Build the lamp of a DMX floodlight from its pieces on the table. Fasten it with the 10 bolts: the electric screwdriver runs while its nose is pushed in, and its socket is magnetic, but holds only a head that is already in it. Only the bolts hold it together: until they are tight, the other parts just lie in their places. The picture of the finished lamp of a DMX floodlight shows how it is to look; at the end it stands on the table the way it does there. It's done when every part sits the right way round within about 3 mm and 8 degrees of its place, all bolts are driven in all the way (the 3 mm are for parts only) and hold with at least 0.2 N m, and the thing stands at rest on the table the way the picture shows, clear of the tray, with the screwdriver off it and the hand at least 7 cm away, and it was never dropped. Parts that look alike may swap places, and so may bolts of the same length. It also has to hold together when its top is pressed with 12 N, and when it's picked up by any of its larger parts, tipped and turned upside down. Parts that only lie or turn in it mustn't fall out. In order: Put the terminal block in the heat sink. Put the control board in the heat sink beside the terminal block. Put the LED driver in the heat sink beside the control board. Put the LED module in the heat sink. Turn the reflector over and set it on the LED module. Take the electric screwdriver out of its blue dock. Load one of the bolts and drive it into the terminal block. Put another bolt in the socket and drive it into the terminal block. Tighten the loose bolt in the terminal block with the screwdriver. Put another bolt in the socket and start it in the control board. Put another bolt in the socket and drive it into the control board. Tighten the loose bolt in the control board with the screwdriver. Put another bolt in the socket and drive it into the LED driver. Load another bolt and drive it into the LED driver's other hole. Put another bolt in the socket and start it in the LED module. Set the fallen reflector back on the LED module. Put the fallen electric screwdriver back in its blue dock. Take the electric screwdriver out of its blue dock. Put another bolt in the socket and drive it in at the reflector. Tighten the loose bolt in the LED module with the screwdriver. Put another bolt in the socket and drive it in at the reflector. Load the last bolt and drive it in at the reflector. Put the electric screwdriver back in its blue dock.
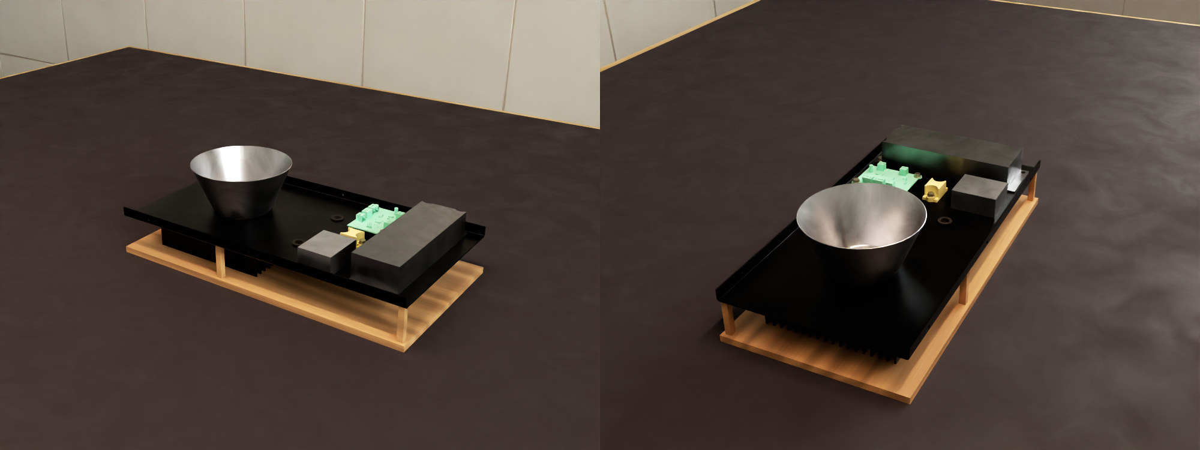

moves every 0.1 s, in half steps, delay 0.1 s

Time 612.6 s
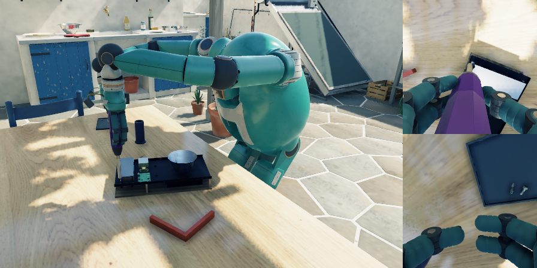C523 R395630608521595477506523597010t500486630i512513631m488513630e440563668 L438596467498600496452502587023t500519645i512479646m488481646e514548471

R469536587540540512500
R472536580536536514500
R481534559526526512500
R489532531514514507500
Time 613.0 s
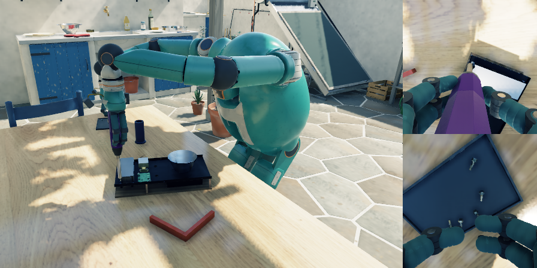C523 R389637624510599498530499595010t500486630i512513631m488513630e441561670 L438597467498600496452502587023t500519645i512479646m488481646e514548471

R497524512
hold
hold
hold
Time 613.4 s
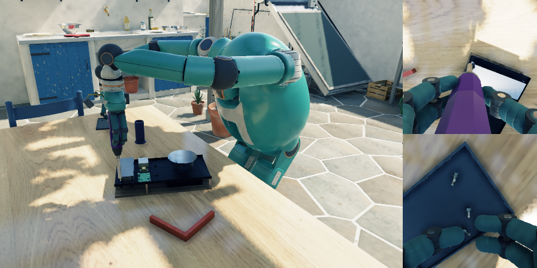C523 R388642629507600504536494593010t500486630i512513631m488513630e441563670 L438597467498600496452502587023t500519645i512479646m488481646e514548471

hold
hold
hold
hold
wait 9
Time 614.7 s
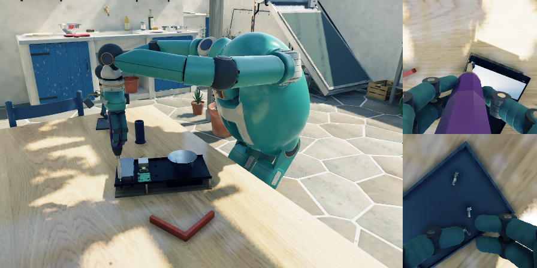C523 R388642629507600504536494593010t500486630i512513631m488513630e441563670 L438597467498600496452502587023t500519645i512479646m488481646e514548471

hold
hold
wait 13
R497502501 L499500502
R493512503 L501506503
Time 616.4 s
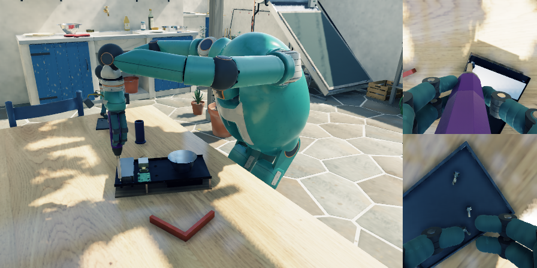C523 R388642629507600504536494593010t500486630i512513631m488513630e441563670 L438597467498600496452502587023t500519645i512479646m488481646e514548471

R492522505 L502512504
R495524504 L501512506
R496518502 L498508506
R500510500 L498504506
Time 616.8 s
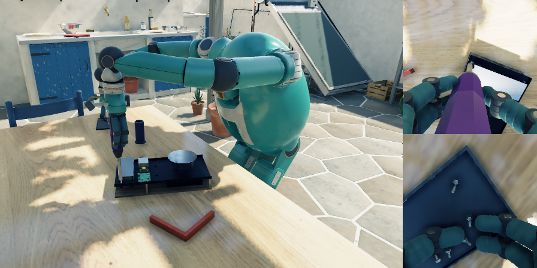C523 R386645629507600504536494593010t500486630i512513631m488513630e441565669 L438599467498600496452502587023t500519645i512479646m488481646e514549471

Rt500506500i500495500m500495500 L501504503
R502502501 L500504500
Ri500495500m500495500 L500502500
Rt500504500i500495500m500495500 L500502500
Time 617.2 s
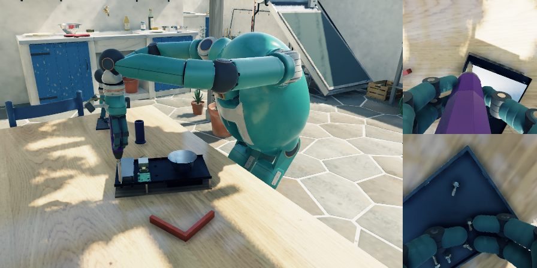C523 R386646629507600504536494593003t500490629i512510631m488510631e440566669 L438600468498600496452502587023t500519645i512479646m488481646e514550471

Rt500503500i500495500m500495500 L502502501
Rt500500499i500499499m500499499
R500500500t500502499i500497499m500498499
R500494500t500503498i500497498m500497498
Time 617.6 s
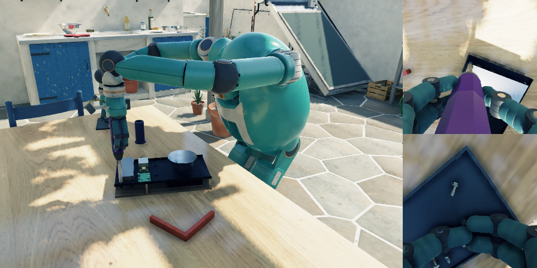C523 R386646629507600504536494593000t500493629i512505630m488505630e441566669 L438601468498600496452502587023t500519645i512479646m488481646e514551470

R500488500i500497499m500497499
R500484500t500502499m500498499
R501486498m500499500
hold
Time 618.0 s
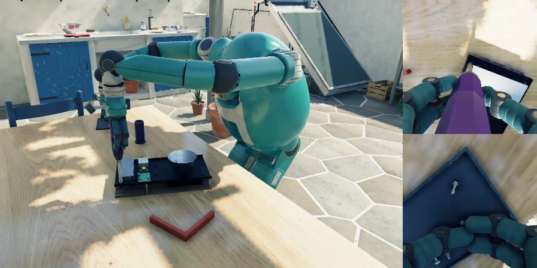C523 R386645629507600504536494593000t500494628i512504630m488504629e441565669 L438601468498600496452502587023t500519645i512479646m488481646e514551470

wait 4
R500498500
hold
hold
hold
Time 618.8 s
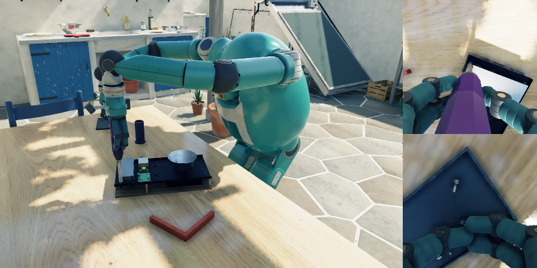C523 R386643629507600504536494593000t500494629i512504630m488504630e441564669 L438601468498600496452502587023t500519645i512479646m488481646e514551470

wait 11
L500500500
L500504500
L500508500
L500510500
L500512500
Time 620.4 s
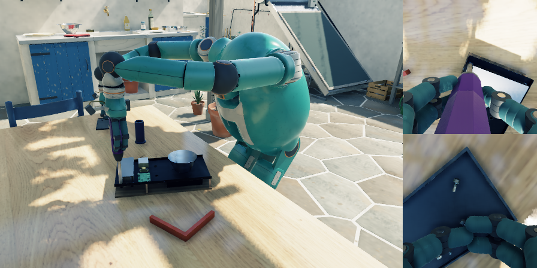C523 R386643629507600504536494593000t500494629i512504630m488504630e441564669 L438602468498600496452502587023t500519645i512479646m488481646e514551470

L500514500
hold
hold
Li500516494
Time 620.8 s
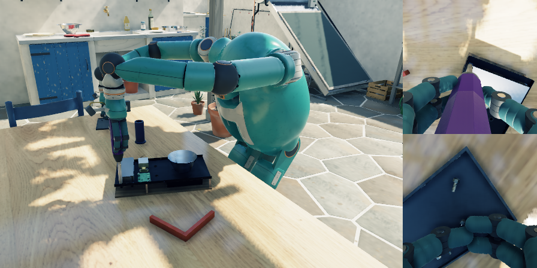C523 R386643629507600504536494593000t500494629i512504630m488504630e441564669 L438603468498600496452502587022t500519645i512479646m488481646e514552470

L501510498
Lm500511496
L501512498t500484494
Lm500512496
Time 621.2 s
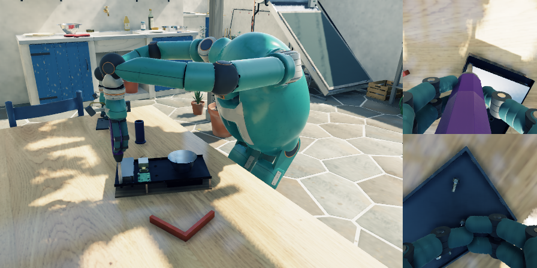C523 R386643629507600504536494593000t500494629i512504630m488504630e441564669 L438603468498600496452502587022t500519645i512479646m488481646e514552470

hold
hold
L500512500
hold
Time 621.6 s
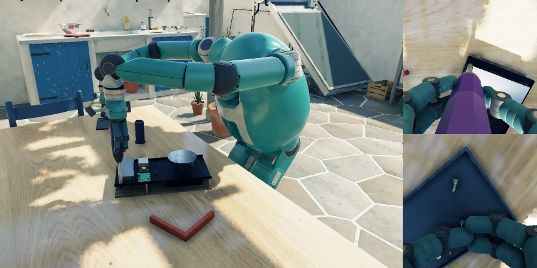C523 R386643629507600504536494593000t500494629i512504630m488504630e441564669 L438603468498600496452502587022t500519645i512479646m488481646e514552470

hold
hold
hold
hold
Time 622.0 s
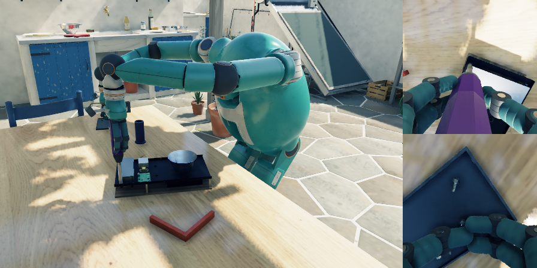C523 R386643629507600504536494593000t500494629i512504630m488504630e441564669 L438603468498600496452502587022t500519645i512479646m488481646e514552470

L501510498
hold
hold
L501512498
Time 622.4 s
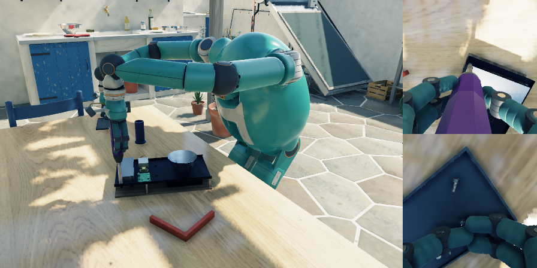C523 R386643629507600504536494593000t500494629i512504630m488504630e441564669 L438603468498600496452502587022t500519645i512479646m488481646e514552470

R498492499e500488500
R497480501
R503466488494496498500
R514456468486486493500 L501512498
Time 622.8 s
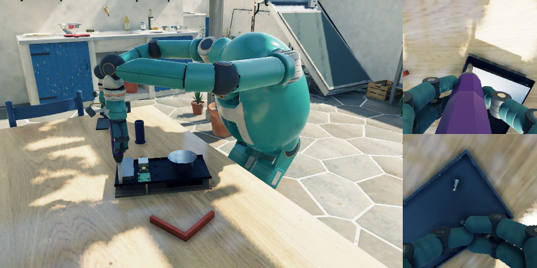C523 R386640629507600503535495593000t500494629i512504630m488504630e441562669 L438604468498600496452502587022t500519645i512479646m488481646e514552470

R521452447476476489500 L501512498
R526458427467468485500
R531464415461464487500
R532464411457462489500 L500512500
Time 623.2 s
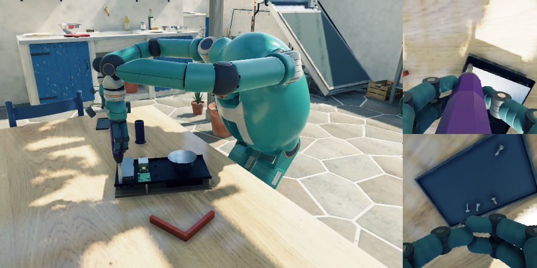C523 R391632618514598489520508598000t500494629i512504630m488504630e441561670 L438604468497600496452502587022t500519645i512479646m488481646e514552470

R532466411456462490500 L501512498
R532472411455464492500
R533478409453466495500 L501512498
R534484408451468499500e495530482
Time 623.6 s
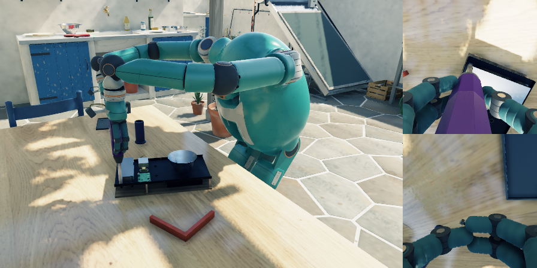C523 R398624599528589464495538592000t500494629i512504630m488504630e439564667 L438604468497600496452502587022t500519645i512479646m488481646e514552470

R532486406450468500500 L501512498
R532488406450470503500t500502499m500498499
R534494408450472503500 L501514498t500483493
R533494405448476507500i500498499 L501512498
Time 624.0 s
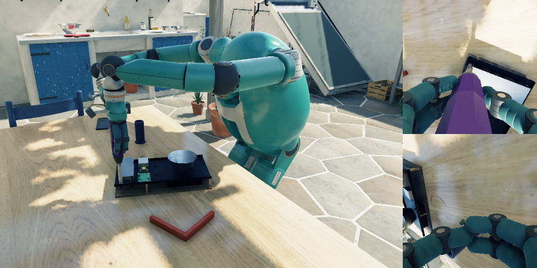C523 R407620576540569440473571565000t500495628i512504630m488504630e438572662 L438604468497600496451502587022t500519645i512479646m488481645e514552470

R533498405447478508500
R535498403447480508500
R535502403446482510500t500503499
R535504403446486513500e513566444
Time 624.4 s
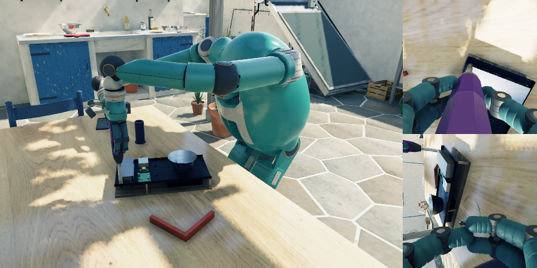C523 R415619555548545425461588528000t500495628i512504630m488504630e439586654 L438604468497600496452502587022t500519645i512479646m488481645e514552470

R536506404446488513500
R536504404445492514500
R534506408448494514500i500497499m500498499
R531506415451496513500
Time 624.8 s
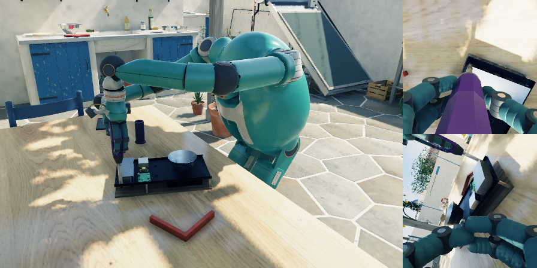C523 R423619535552517416452587488000t500495629i512504630m488504630e443600640 L438604468497600496452502587022t500519645i512479646m488481645e514552470

R525504433462498511500
R517504456474500507500
R508500477486502503500i500498499
hold
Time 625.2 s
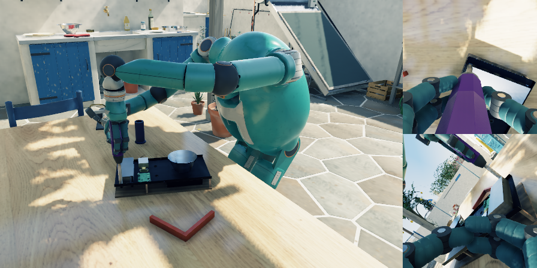C523 R428619522553499415447578466000t500495629i512504630m488504630e448609626 L438604468497600496452502587022t500519645i512479646m488481645e514552470

hold
hold
hold
L501514498
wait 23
Li500516495
hold
hold
hold
hold
hold
hold
hold
hold
hold
hold
hold
hold
hold
hold
L501510498
L501502498
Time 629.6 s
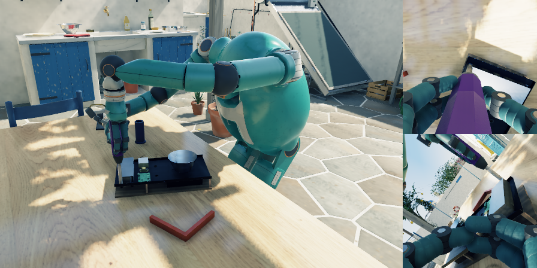C523 R428619522552498415447578466000t500495629i512504630m488504630e449610625 L438604468497600496452502587022t500519645i512479646m488481645e514552471

L501490498
L501478498
L501462498502498501500
R500500500499500502500 L500432500506494506500
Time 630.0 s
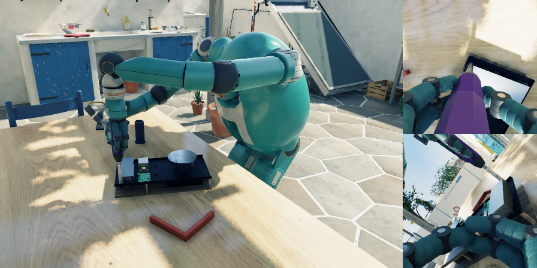C523 R428619522552499415447578466000t500495629i512504630m488504630e449610625 L438603468498600496452502587022t500519645i512479646m488481646e514551471

L501420506507492507500m500512496
L501424524508492510500
L499438549511492509500i500515495m500511497
L499462571511492509500
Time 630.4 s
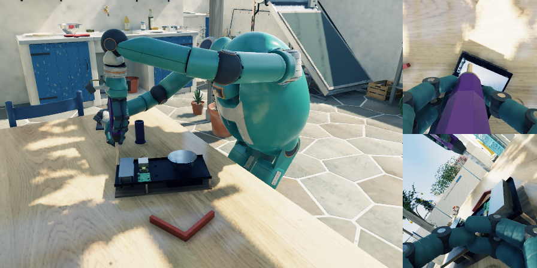C523 R428619522552498415446577466000t500495629i512504630m488504630e449610625 L438586472491600502447494584022t500519645i512479646m488481646e516544470

L497478584509492508500t500484494
L498488587509494508500
L497488589509494508500
L498488587510492507500t500485494
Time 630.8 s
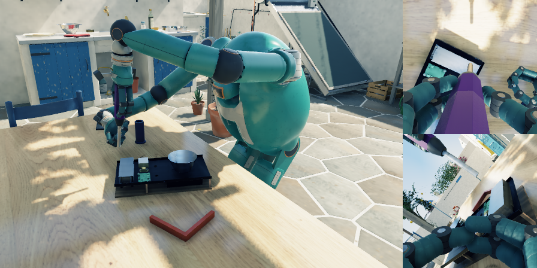C523 R428619522552498415446577466000t500495629i512504630m488504630e449610625 L437581489485599508443485581023t500519645i512479646m488481646e516543469

L498486587510492507500
L496486586509494508500i500514495m500510496
L498488580509494508500
L498492558508496505500
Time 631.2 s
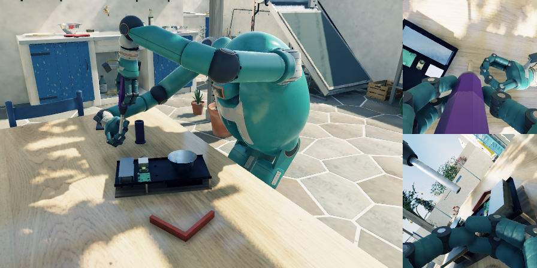C523 R428619522552498415446577466000t500495629i512504630m488504630e449610625 L436579506479597512440478577023t500519645i512479646m488481646e514543471

L499494535506498502500
L500496519
Li500515495m500511497
hold
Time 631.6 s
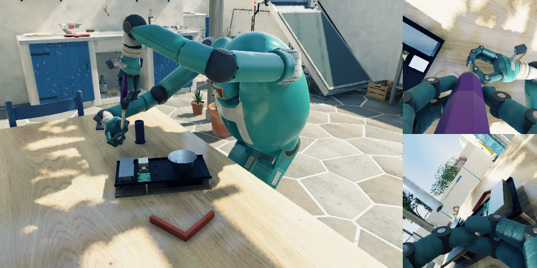C523 R428619522552498415446577466000t500495629i512504630m488504630e449610625 L436578515477596516439473575023t500519645i512479646m488480646e513544473

hold
hold
hold
Li500514495m500510496
Lt500486494
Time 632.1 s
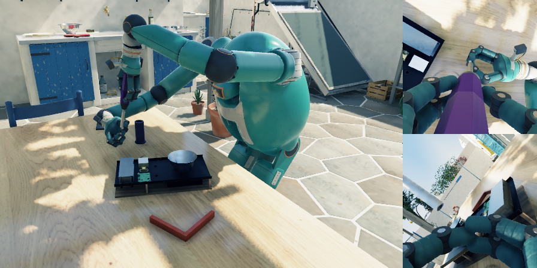C523 R428619522552498415446577466000t500495629i512504630m488504630e449610625 L436578515477596516439473575023t500519645i512479646m488480646e513544473

hold
hold
Lt500485494
Li500515495
Lm500511496
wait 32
L498504499
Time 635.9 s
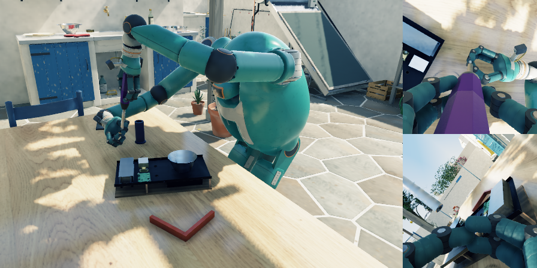C523 R428620522552498415446577466000t500495629i512504630m488504630e449610625 L436578515477596516439473575023t500519645i512479646m488481646e513544473

L496516499
L494526501
L493526503
L496522502
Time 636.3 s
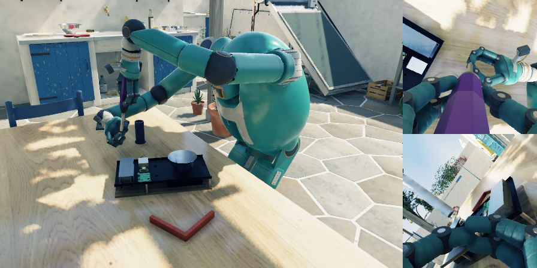C523 R428620522552498415446577466000t500495629i512504630m488504630e449610625 L435582515477596516439473575023t500519645i512479646m488481646e512546473

R500498500 L497512501
L499504502
hold
L502502501
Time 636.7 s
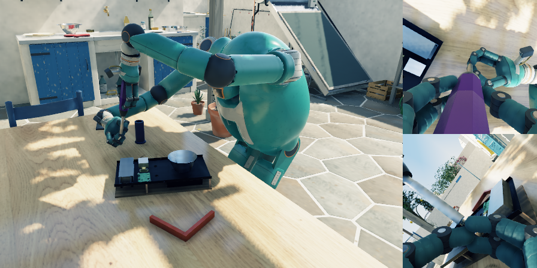C523 R428620522552499415446577466000t500495629i512504630m488504630e449610625 L434584515477596516439473575023t500519645i512479646m488481646e512547473

hold
L500500500
L499500502
R502498501503500502500
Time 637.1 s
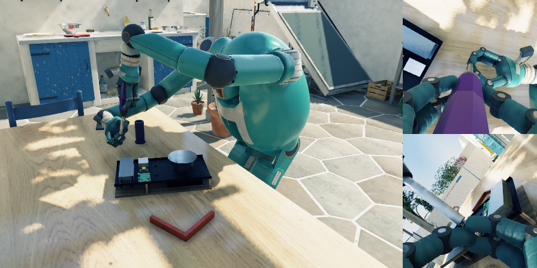C523 R428620522552499415446577466000t500495629i512504630m488504630e449610625 L434585515477596516439473575023t500519645i512479646m488481646e512547473

R502498501508500505500 L499500502
R501498503512500510500
R499498502517502514500e479478525 L499500502499500502500
R499498502521502516500 Le502494497
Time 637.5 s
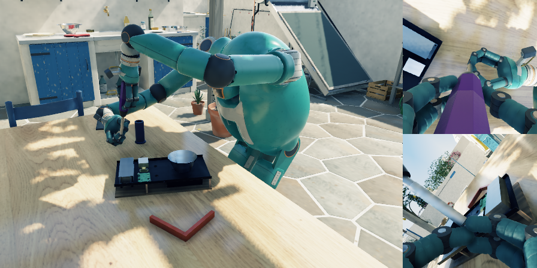C523 R428619522552507415442576471000t500495629i512504631m488504630e448608627 L434585516477596516439473575023t500519645i512479646m488481646e512547473

R498498503521502516500
R499498502516500513500 L502496501
R500500500509500508500 L503492499
R500500500 L502486497
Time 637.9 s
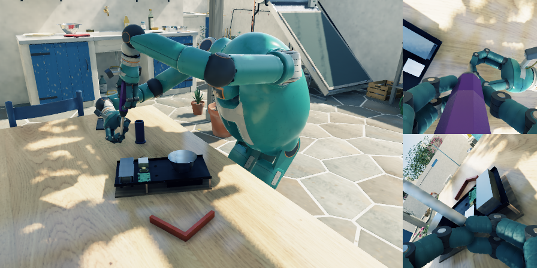C523 R428620522550523416434573481000t500495629i512504631m488504630e443603631 L434585516476596516439473575023t500519645i512479646m488481646e512547473

Rt500501499m500498500 L503480495
Rt500502499 L507476497
Rt500503498m500498499 L511478502
Rt500502499 L511486505
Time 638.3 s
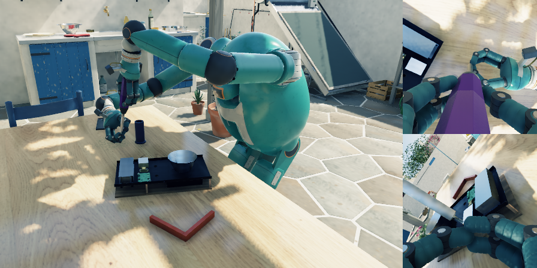C523 R427620522549524416434573482000t500495629i512503630m488504630e443602632 L435581515476596516439473575023t500519645i512479646m488481646e513545472

Rm500498499
hold
hold
hold
hold
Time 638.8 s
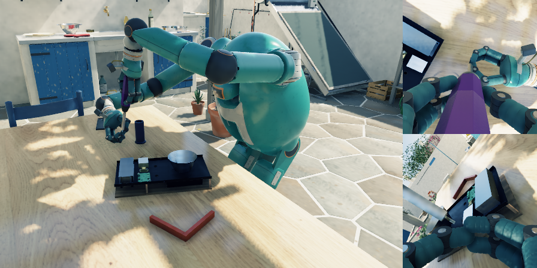C523 R427620522549524416434573482000t500496629i512502630m488504630e443602632 L436580516476596516439473575023t500519645i512479646m488481646e513544472

hold
hold
hold
hold
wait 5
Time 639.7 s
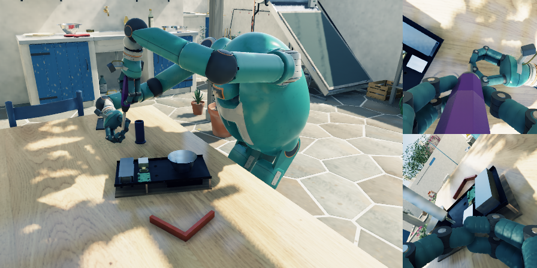C523 R428620522549524416434573482000t500496629i512502630m488504630e443602632 L436580516476596516439473575023t500519645i512479646m488481646e513544472

hold
hold
hold
hold
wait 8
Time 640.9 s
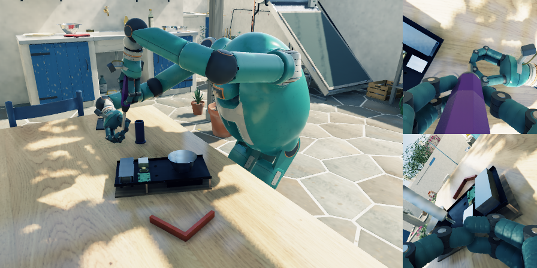C523 R428620522549524416434573482000t500496629i512502630m488504630e443602632 L436580516476596516439473575023t500519645i512479646m488481646e513544472

hold
hold
hold
hold
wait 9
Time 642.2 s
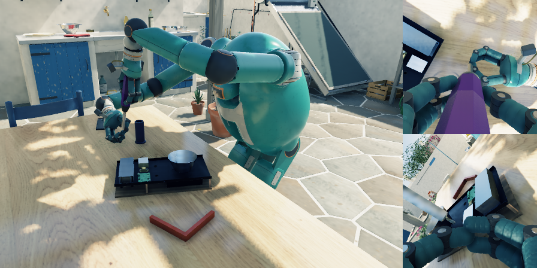C523 R428620522549524416434573482000t500496629i512502630m488504630e443602632 L436580516476596516439473575023t500519645i512479646m488481646e513544472

hold
hold
hold
hold
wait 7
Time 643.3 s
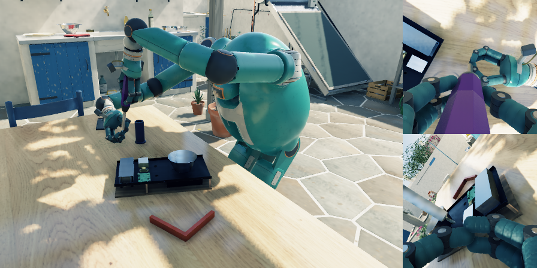C523 R428620522549524416434573482000t500496629i512502630m488504630e443602632 L436580516476596516439473575023t500519645i512479646m488481646e513544472

hold
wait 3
R498500503 L502498497
R494496513 L504500486499500497500
R484492528502500501500t500501499m500499499 L507504471496500495500
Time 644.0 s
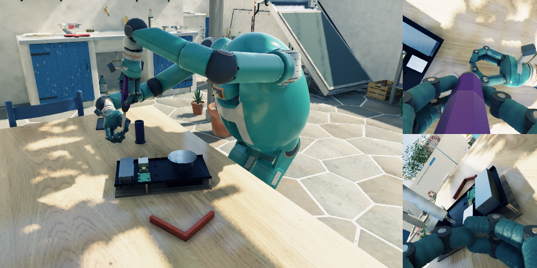C523 R427620522549524416434573482000t500496629i512502630m488504630e443602632 L436580516476596516439473575023t500519645i512479646m488481646e513544472

R473488552506498506500t500498500i500503500m500502500 L509508449493500493500
R465488575510496514500t500493500i500508500m500506500 L514512428489500491500
R463496590520494525500t500490501i500510501m500509500 L517516411489500488500
R463502597528492535500i500509501e482436565 L519518405487500487500
